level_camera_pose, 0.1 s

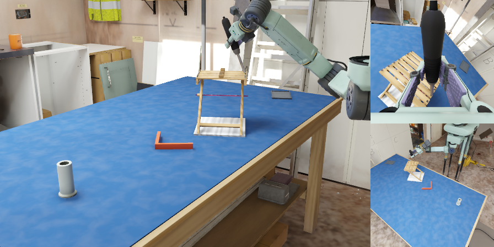R 176 198 1555, -22 51 83, 85 -32 42, 28. Base. Camera 529, 0 32 95, 100 1 0
R544550639478551583585468542028 B500500500

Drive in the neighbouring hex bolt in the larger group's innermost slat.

R547547640472547584587476543001
